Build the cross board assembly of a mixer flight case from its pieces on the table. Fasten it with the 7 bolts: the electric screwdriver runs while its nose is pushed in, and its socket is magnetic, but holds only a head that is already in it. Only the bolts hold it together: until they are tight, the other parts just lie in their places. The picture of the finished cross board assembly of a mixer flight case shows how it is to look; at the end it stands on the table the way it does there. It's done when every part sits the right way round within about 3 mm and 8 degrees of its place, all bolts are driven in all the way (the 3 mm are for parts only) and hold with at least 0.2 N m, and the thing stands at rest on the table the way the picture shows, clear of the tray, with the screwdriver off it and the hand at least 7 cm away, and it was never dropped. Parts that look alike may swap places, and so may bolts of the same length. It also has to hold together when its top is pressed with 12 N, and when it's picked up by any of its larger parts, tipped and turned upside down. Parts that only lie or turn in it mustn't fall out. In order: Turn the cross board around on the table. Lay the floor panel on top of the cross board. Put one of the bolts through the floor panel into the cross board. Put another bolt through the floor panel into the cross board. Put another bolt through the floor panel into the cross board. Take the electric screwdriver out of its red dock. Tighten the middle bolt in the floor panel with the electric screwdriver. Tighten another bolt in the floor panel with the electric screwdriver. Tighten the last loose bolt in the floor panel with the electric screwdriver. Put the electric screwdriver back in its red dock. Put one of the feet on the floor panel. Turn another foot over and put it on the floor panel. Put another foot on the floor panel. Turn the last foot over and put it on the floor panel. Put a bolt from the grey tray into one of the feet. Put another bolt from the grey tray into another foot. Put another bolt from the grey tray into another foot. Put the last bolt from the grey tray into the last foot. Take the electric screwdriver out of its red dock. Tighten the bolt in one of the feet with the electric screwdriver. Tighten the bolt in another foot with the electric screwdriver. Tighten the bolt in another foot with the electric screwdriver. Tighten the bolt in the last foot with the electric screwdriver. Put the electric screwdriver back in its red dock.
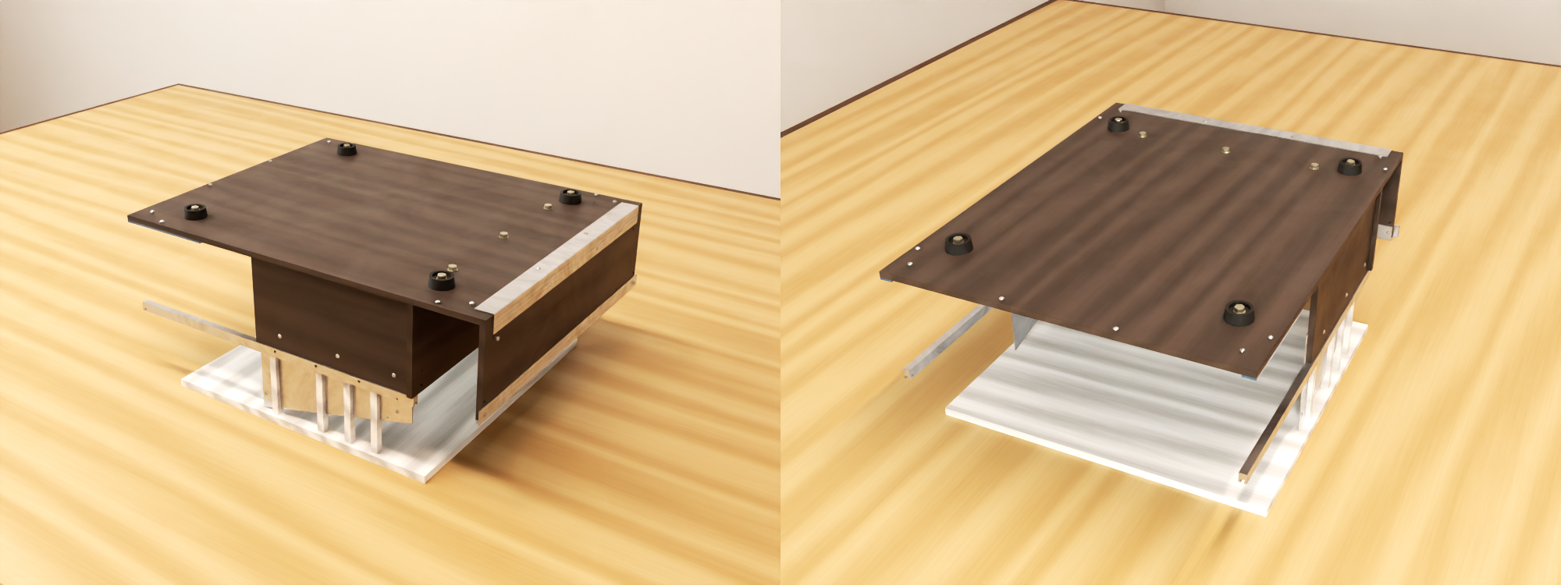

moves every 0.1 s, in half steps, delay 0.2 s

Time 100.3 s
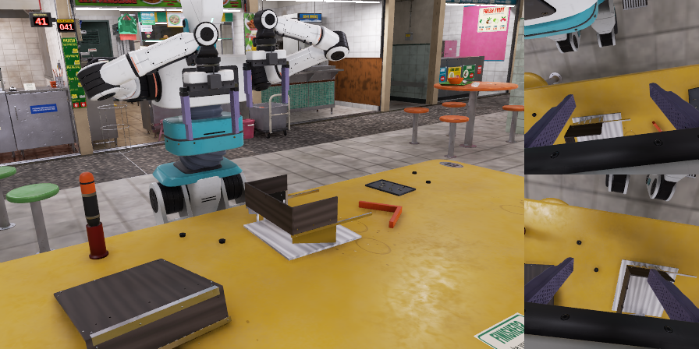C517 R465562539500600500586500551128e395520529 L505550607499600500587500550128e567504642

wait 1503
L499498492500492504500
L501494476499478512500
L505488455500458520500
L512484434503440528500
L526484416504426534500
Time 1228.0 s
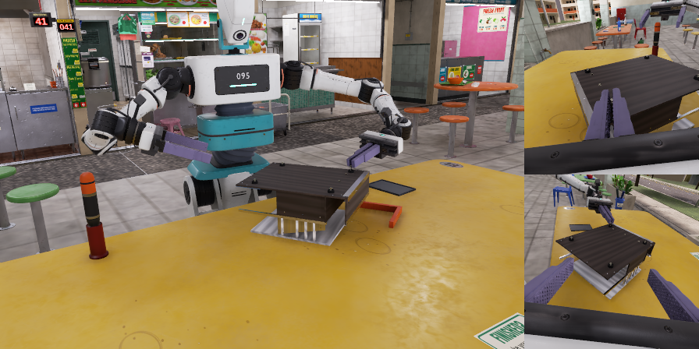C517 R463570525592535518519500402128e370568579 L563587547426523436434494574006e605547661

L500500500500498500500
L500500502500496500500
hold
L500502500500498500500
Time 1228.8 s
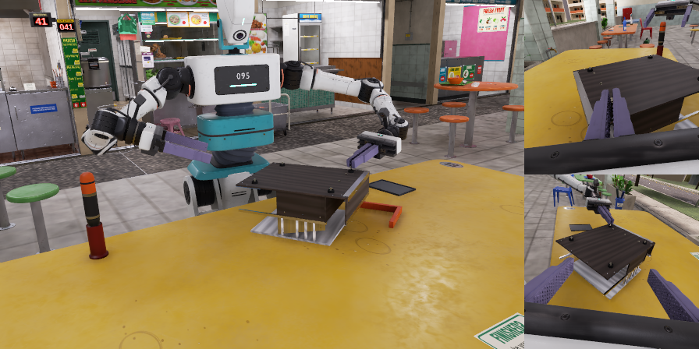C517 R463570525592535518519500402128e370568579 L563587547429522433430494572006e605547663

L500502500500498500500
L500500500500498500500
L500500500500498500500
L500502500
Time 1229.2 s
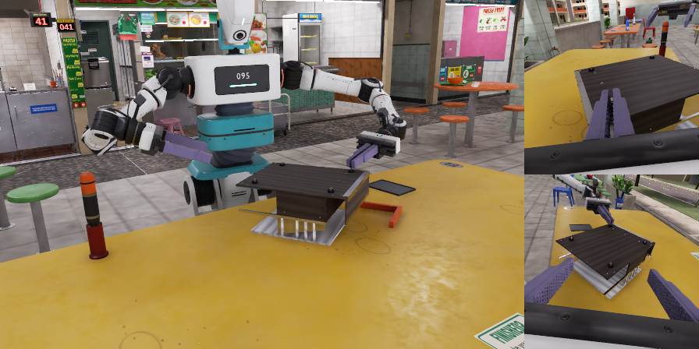C517 R463570525592535518519499402128e370568579 L563588547431523432429494570006e605547664

L498504500
L498504500
L500504500
L500504500
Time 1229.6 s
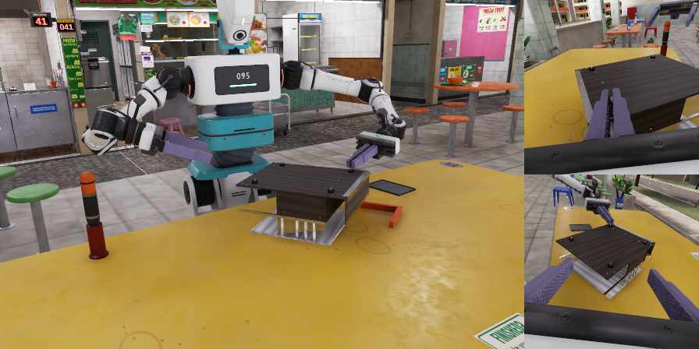C517 R463570525592535518519499402128e370568579 L563588547431523431428494569006e605547664

hold
hold
L500500500
hold
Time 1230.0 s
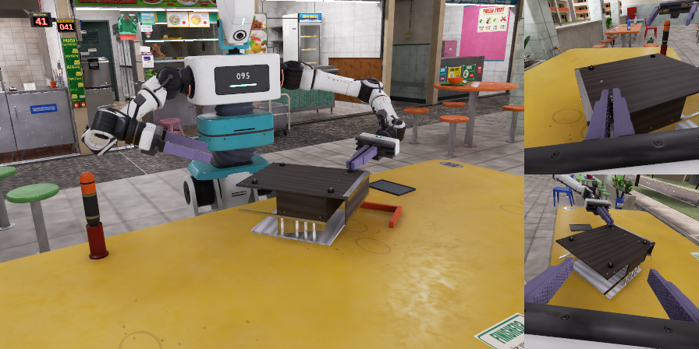C517 R463570525592535518519499402128e370568579 L563589547431523431428494569006e605548664

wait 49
L500500500500500500514
L500500500500500500506
hold
hold
hold
hold
R500498500500500500460 L500498500
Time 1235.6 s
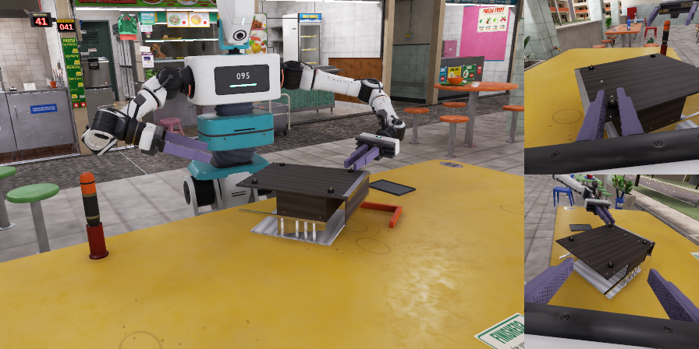C517 R463570525592535518519499402128e370568579 L563589547431523431428494569020e605548664

R496488498500502502460 L502488500
R492474497500504504460 L504476504
R479456494501506506500 L512468515
R463446490501508508460 L524466531502502498540
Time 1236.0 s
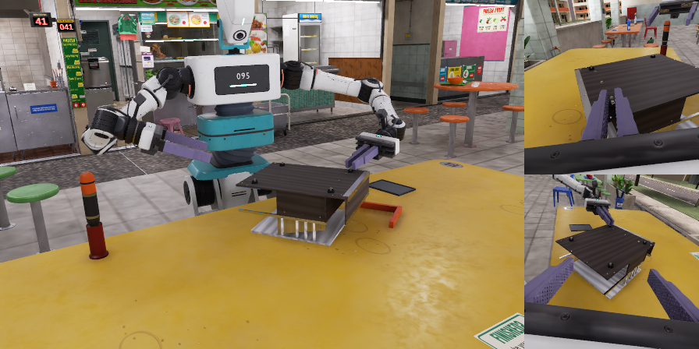C517 R463570525592535518519500402128e370567579 L563588547431523431428494569012e605547664

R444452485501508508466 L538466550503510492540
R427470480501508506500 L548468567503516488540
R417484478501512510500 L553468576503516488540
R413492476502516514500 L552466580503516490540
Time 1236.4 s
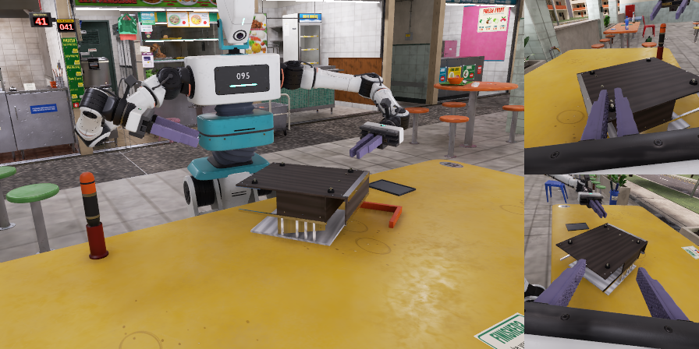C517 R455559523591540513513501401088e365560578 L568581554430525433430495571012e607542670

R406498473502518514500 L549466575503516490540
R402502471501518512500 L544470561503514492540
R400502472501516512500 L533478542503510494540
R402500473501514512500 L519488526502506496539
